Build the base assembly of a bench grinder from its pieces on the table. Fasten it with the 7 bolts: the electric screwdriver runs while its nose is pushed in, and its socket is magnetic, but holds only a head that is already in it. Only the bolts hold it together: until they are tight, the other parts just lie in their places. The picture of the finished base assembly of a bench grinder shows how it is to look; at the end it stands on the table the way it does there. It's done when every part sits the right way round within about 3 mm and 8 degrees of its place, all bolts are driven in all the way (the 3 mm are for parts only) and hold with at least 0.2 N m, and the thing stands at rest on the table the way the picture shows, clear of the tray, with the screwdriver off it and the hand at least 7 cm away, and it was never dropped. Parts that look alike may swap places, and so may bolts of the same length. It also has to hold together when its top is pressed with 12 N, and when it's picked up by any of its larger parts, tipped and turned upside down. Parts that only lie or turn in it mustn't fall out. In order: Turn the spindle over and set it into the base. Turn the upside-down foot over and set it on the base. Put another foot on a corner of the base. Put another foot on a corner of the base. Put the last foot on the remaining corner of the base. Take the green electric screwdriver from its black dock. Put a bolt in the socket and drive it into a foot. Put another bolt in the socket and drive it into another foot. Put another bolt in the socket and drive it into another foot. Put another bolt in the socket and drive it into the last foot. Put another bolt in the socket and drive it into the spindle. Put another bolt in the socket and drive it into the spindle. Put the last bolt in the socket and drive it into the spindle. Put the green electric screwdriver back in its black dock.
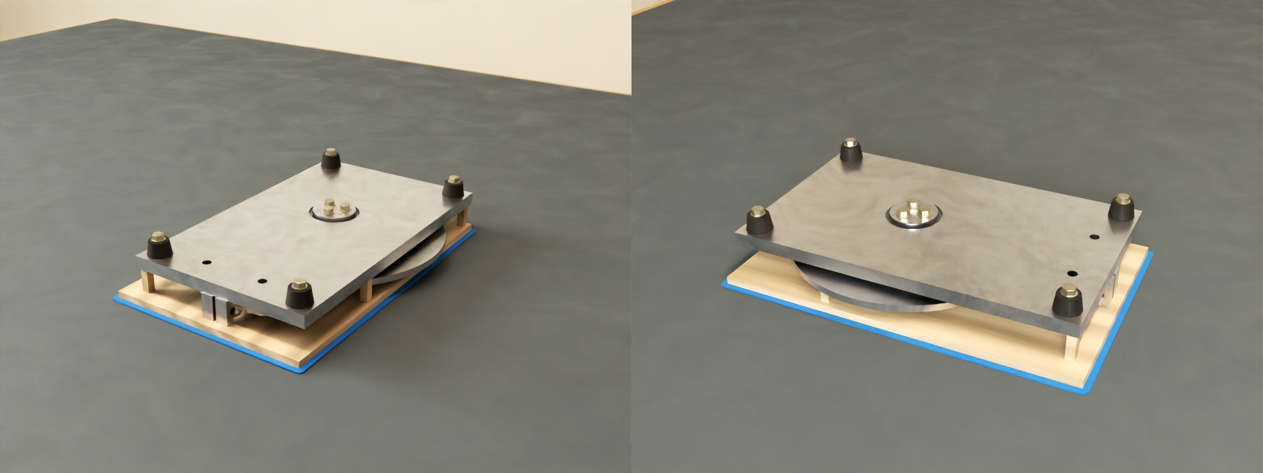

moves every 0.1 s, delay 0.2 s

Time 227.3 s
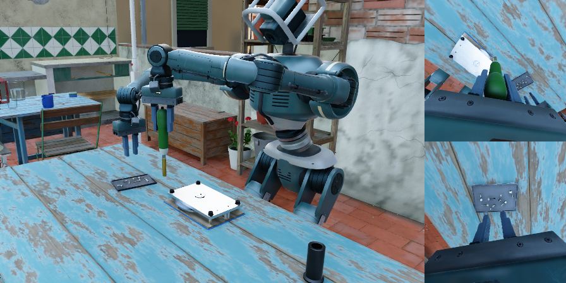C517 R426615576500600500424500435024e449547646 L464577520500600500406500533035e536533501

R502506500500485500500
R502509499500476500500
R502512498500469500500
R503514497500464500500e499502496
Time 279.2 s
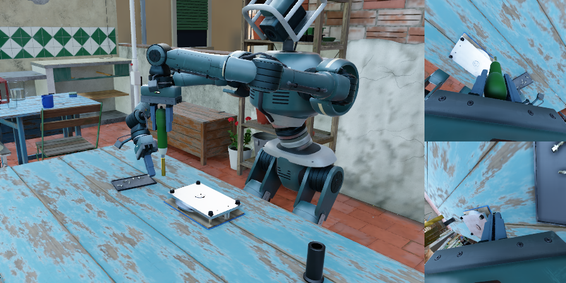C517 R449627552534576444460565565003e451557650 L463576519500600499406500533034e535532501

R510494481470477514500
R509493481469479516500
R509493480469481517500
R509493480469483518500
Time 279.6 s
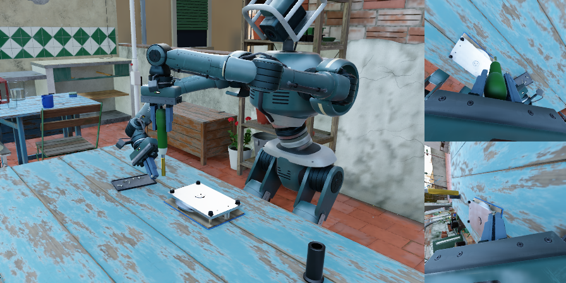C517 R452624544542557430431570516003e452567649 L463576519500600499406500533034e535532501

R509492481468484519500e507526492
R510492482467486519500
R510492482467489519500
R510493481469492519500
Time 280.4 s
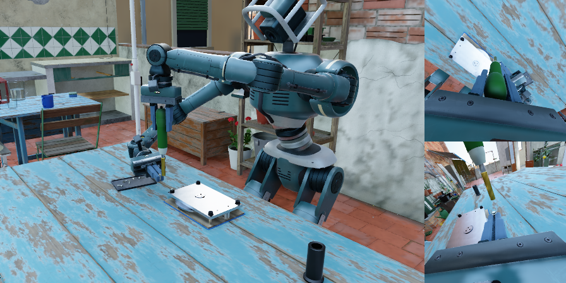C517 R460619526551515415414504449003e461590641 L463576519500600499406500533034e535533502

hold
R500500500
hold
hold
hold
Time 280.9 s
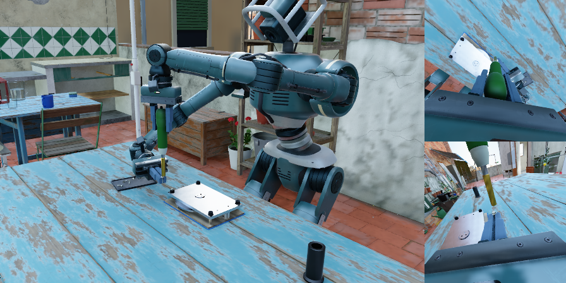C517 R462618523551513415414501449003e462593637 L463576519500600499406500533034e535533502

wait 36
R502499497
R503498494
R504497492
R503497492
R502498495
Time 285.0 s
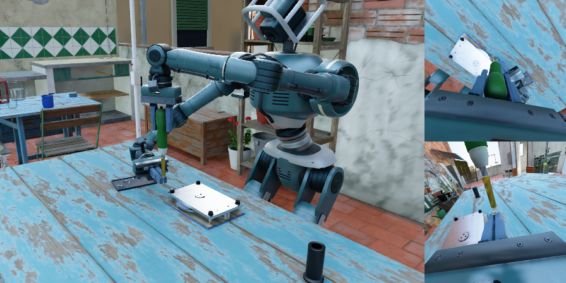C517 R463618521551513415414501449003e462593636 L463576519500600499406500533034e535533502

R501498498
R500498499
R500497499
hold
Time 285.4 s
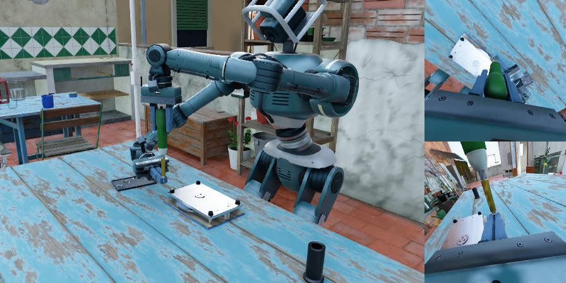C517 R463617519551513415414501449003e461593634 L463576519500600499406500533034e535533502

R500499501
R500498501
R500498500
R501498499
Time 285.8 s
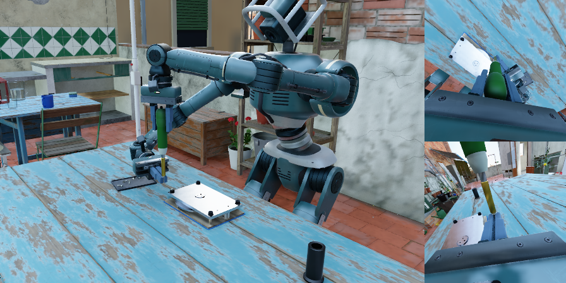C517 R463616519551513415414501449003e461593634 L463576519500600499406500533034e535533502

R501498499
R501497500
R500497501
hold
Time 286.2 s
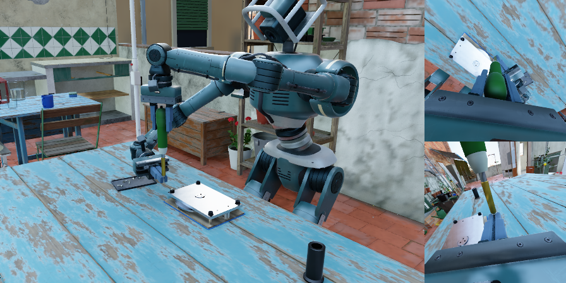C517 R463616519551514415414501449003e461592634 L463576519500600499406500533034e535533502

R499497500
R499496499
R500495499
hold
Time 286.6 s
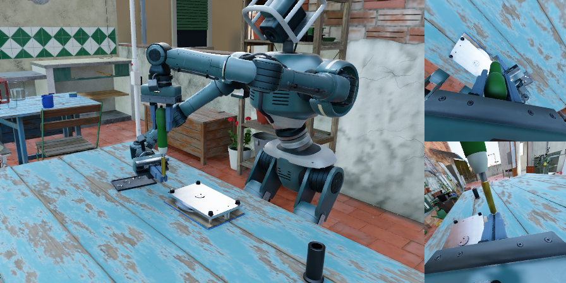C517 R463615519551514415414501449003e461592635 L463576519500600500406500533034e535532502

hold
R500497501
hold
hold
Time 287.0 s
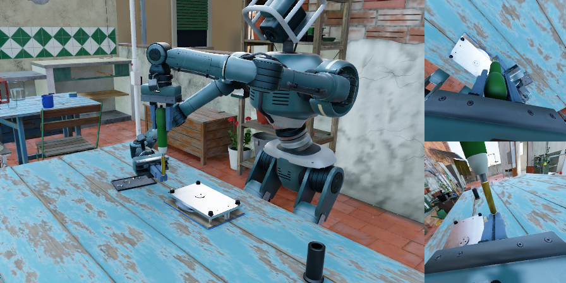C517 R463615519551514415414501449003e461592635 L463575519500600499406500533034e535532502

R500499500
hold
hold
hold
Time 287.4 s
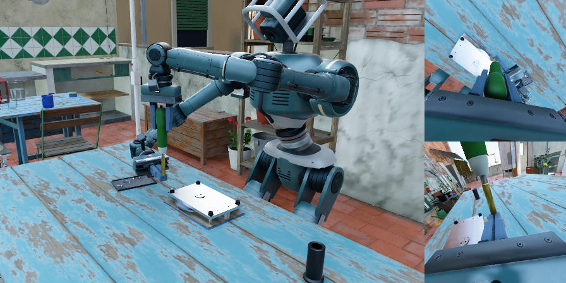C517 R463615519551514415414501449003e461592635 L463576519500600500406500533034e535532502

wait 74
R500499500499500500514
R500499500499500500512
R500499500500500500500
hold
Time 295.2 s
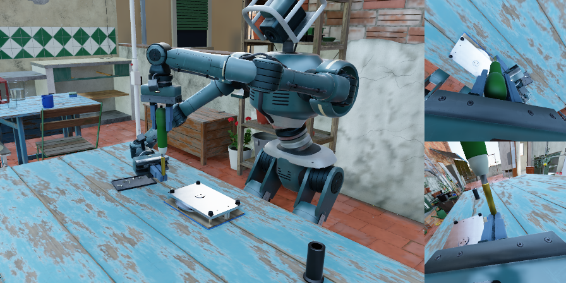C517 R463615519551513415414500449008e461592635 L463576519500600499406500533034e535532502

R500502502
R496500508
R491499516502500499509
R485503527513502497500
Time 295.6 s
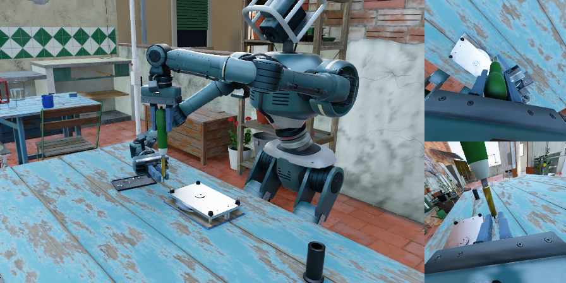C517 R463614519551513415414500449015e461592635 L463576519500600499406500533034e535533502

R483507535526504495500 L501499499
R481511539534507494500 L507500496
R482515538538511493500e484453521 L515502492
R481516539539514494500 L526505486
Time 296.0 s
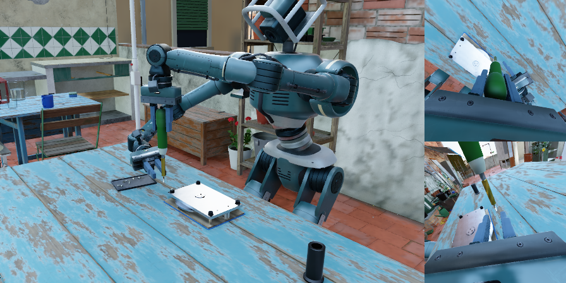C517 R458616530549527417413514453024e457584644 L463576519500600499406500533034e535533501

R480515540538517495500 L535508482
R479514541537520497500 L540508478
R479513540536522498500 L543506476
R479512539535524500500 L543505476
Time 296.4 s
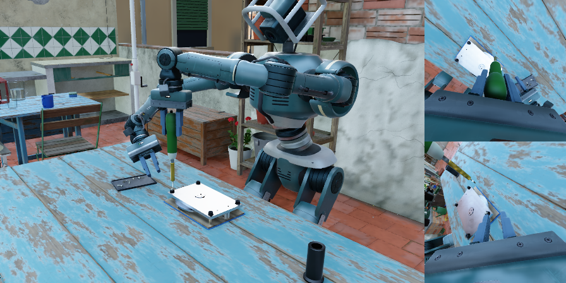C517 R450622547539564434410541487024e453566651 L473579514499600499406500533034e544534490

R479512540534526503500 L542506477
R479511541532527506500 L539508480
R480511541530528508500 L533510484
R481513538526527509500 L519512490
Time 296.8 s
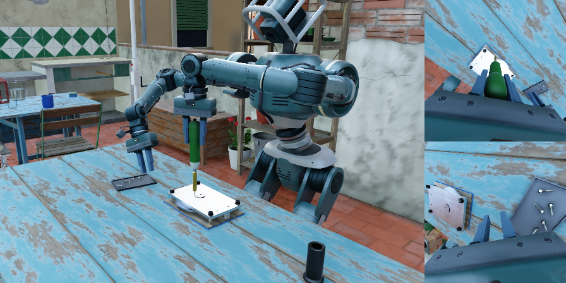C517 R442627564522590463415536539024e452557653 L491582503499600499406500533034e560537476

R483515532521523510500 L507514495
R490518520513514506500 L500509499
R496518509505506503500
R500512503
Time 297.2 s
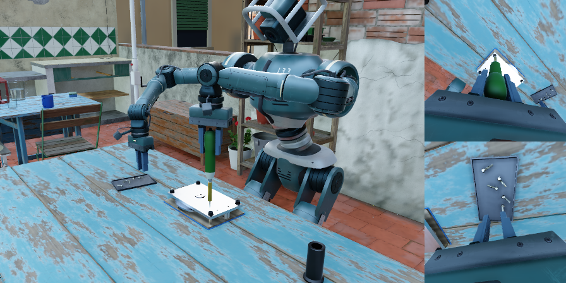C517 R434633581503600496436505577024e451554652 L500587498500600499406500533034e569540471

hold
hold
R500500500
hold
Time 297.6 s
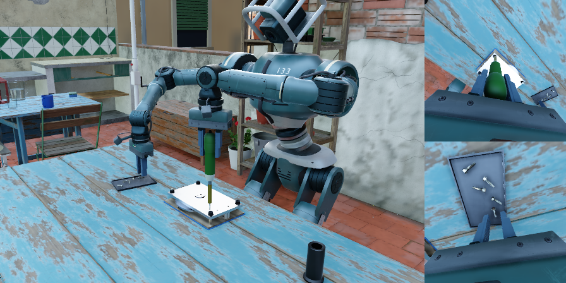C517 R434638583500600500440500580024e451555651 L499588498500600499406500533034e569540471

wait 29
R500500500500500500488
R500501500
R500503499500501500500
R500505499
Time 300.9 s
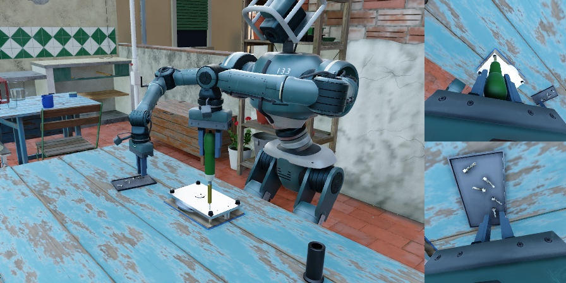C517 R434638583500600500440500580015e451555651 L499588498500600499406500533034e569540471

R500506500500502500500
R500505501e499498497
R500504500
R500502499
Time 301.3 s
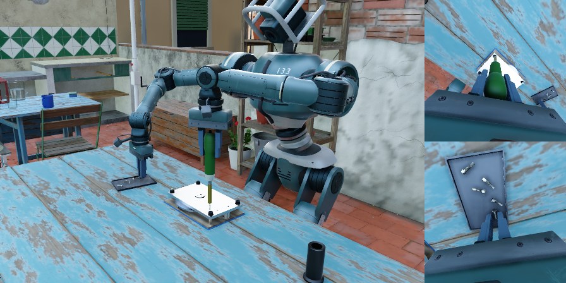C517 R434640583500600500442500581012e451556650 L499588498500600499406500533034e569540471

R500503500
R500502500
R500501500500500500496
L501501501
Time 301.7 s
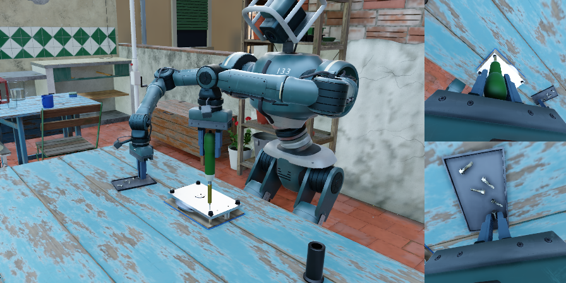C517 R433641583500600500442500581012e450556650 L499588498500600499406500533034e569540471

L503503503
R499501499 L503504503
R497502498 L502503501
R497502498 L500503500
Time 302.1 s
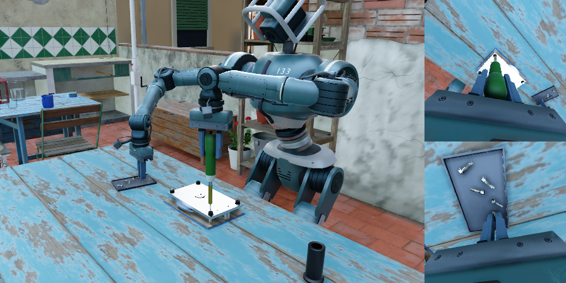C517 R433641583500600500442500581006e450556649 L500589498500600499406500533034e570541471

R498501499500500500494 L500503500
L499503500
L499503499
hold
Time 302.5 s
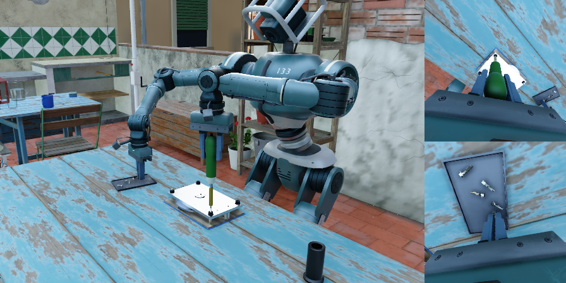C517 R432642582500600500442500581003e450556649 L500591499500600499406500533034e570542471

L500500500
hold
hold
hold
hold
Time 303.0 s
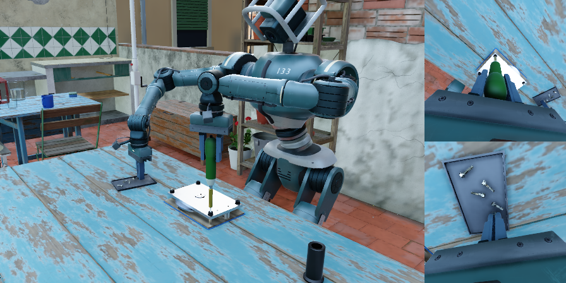C517 R432642582500600500442500581003e450556648 L500592498500600499406500533034e570542471

L500501500
L500503500
L500505500
L500505500
L500506500
L500506500
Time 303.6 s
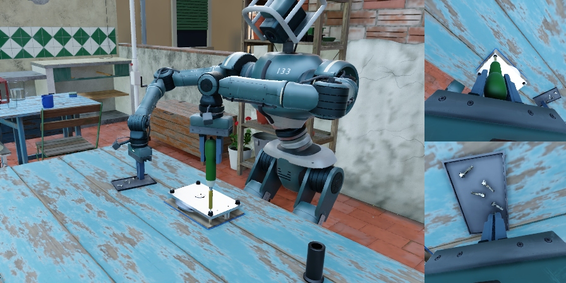C517 R432642582500600500442500581003e450556648 L500593498500600499406500533034e570543471

L500506500
L500505500
L500505500500500500500
hold
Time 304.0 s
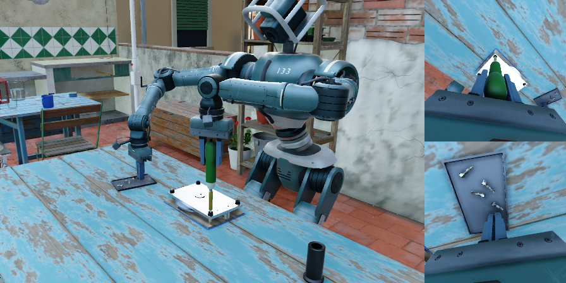C517 R432642582500600500442500581003e450556648 L500595498500600499406500533034e570543471

hold
L500505499
hold
L501505499
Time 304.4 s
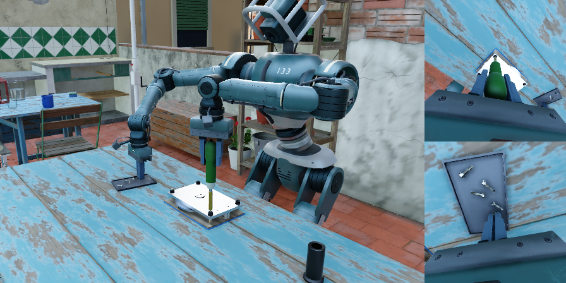C517 R432642582500600500442500581003e450556648 L500595498500600499406500533034e570544471

L501505500
hold
L500505500
L499505499
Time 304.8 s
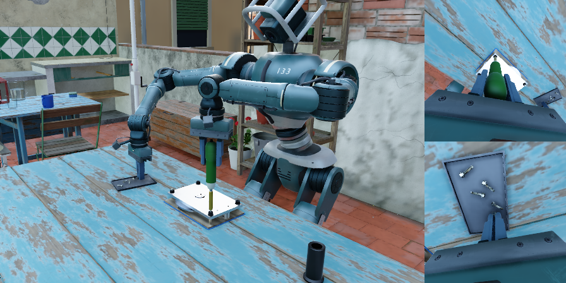C517 R432642582500600500442500581003e450556648 L500595498500600500406500533034e570544471

hold
L500505499
hold
L500505499
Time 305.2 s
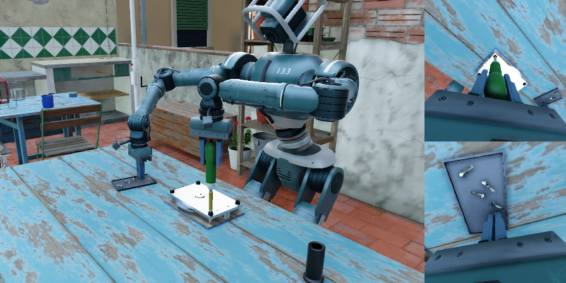C517 R432642582500600500442500581003e450556648 L500595499500600500406500533034e570544471

L500505499
L500505499
L500505499
hold
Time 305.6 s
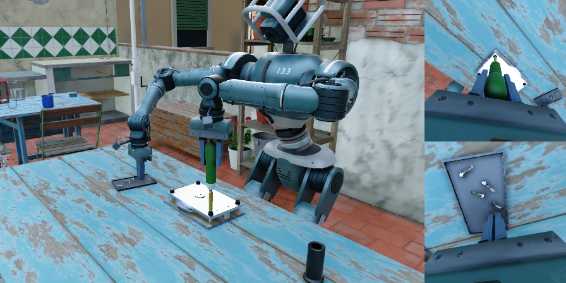C517 R432642582500600500442500581003e450556648 L500595499500600500406500533034e570544471

L500505499
hold
L500505499
L500505499
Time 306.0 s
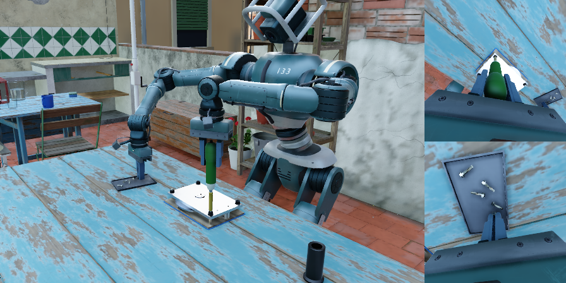C517 R432642582500600500442500581003e450556648 L500596499500600500406500533034e570544471

hold
L500505499
hold
L500505499
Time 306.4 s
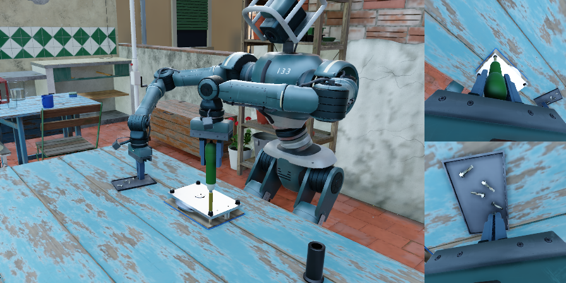C517 R432642582500600500442500581003e450556649 L500596499500600500406500533034e570544471

L500505499
L500505499
L500505499
hold
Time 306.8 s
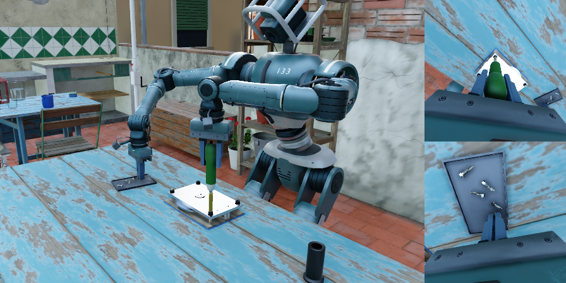C517 R432642582500600500442500581003e450556649 L500596499500600500406500533034e570544471

L500505499
hold
L500505499
hold
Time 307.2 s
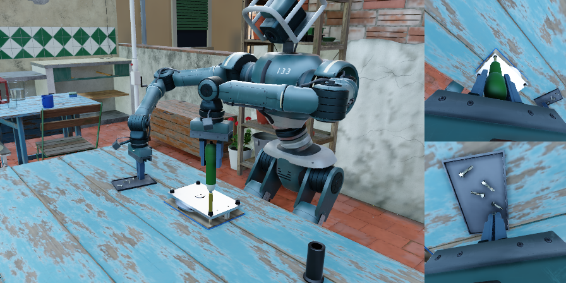C517 R432642582500600500442500581003e450556649 L500596499500600500406500533034e570544471

hold
hold
Le499530500
hold
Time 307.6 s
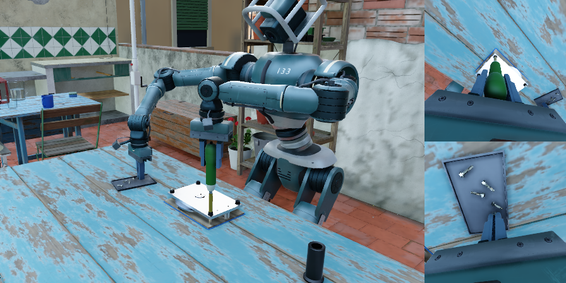C517 R432642582500600500442500581003e450556649 L500596499500600500406500533034e570544471

hold
L500504499
hold
L500505499
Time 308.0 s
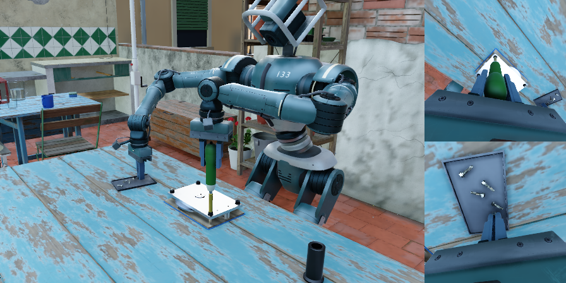C517 R432642582500600500442500581003e450558649 L500596499500600499405500533034e569552471

hold
L500506499
hold
hold
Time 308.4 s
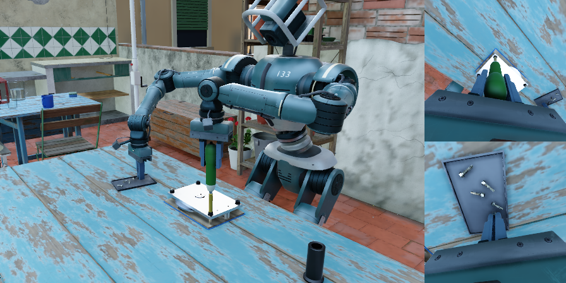C517 R432642582500600500442500581003e450558649 L500597498500600500406500533034e569552471

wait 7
R500496500 L500500499
R500489499 L500491499
R502481493497496498500 L492482504
R507476484491489494500 L480473511
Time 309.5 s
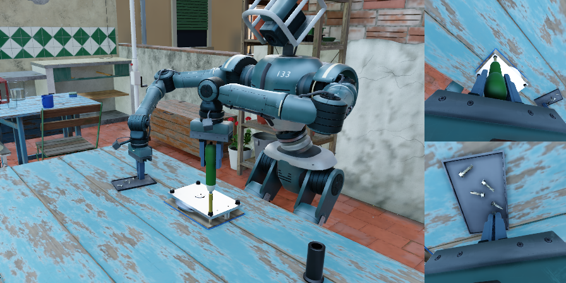C517 R433641583500600500442500581003e450558649 L500596498500600500406500533034e569551471

R512478475484482492500 L469473518
R516486469478477491500 L463478520
R518493466475474491500 L460483522
R518494465472474493500 L457486523
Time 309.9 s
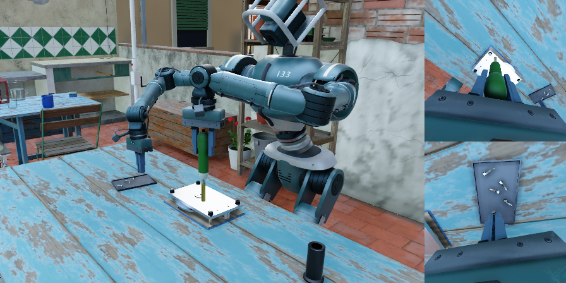C517 R435632576507599488431514571003e451556652 L493587503500600499406500533034e561547475

R518493464470475496500 L457487523
R519492465469477498500 L460486520
R520490465468478499500 L467487517
R520490466467480501500 L475489512
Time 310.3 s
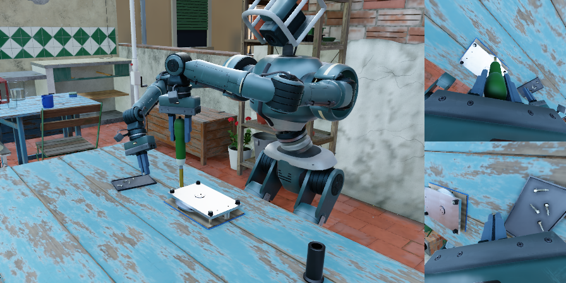C517 R442629561526586457413541529003e451561653 L475581513501600499406501533034e544542488

R519490466466482503500 L485493507
R519490466465484505500
R519489466464486506500 L499499500
R518489468464489507500
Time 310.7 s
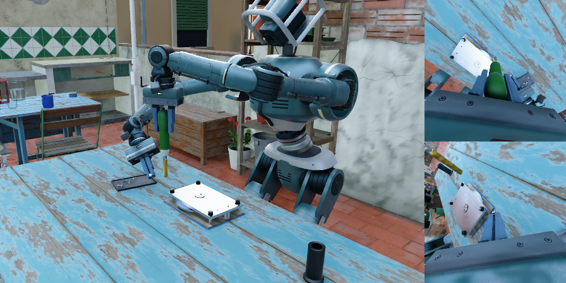C517 R450625546541560432410541482003e453571651 L464577519500600499406500533034e535538501

R517490469466492507500
R517491470471495506500
R515494474481497504500
R512497480491499503500e504509484
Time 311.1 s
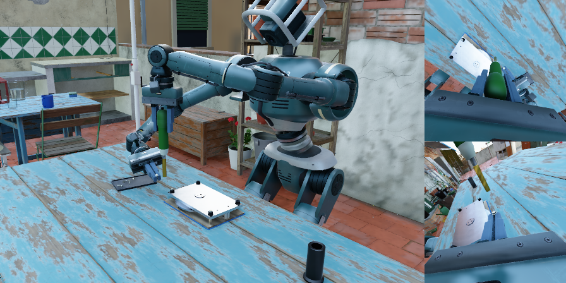C517 R457621532549526417413513452003e458587644 L464577519500600499406500533034e535538501

R508498488
hold
hold
hold
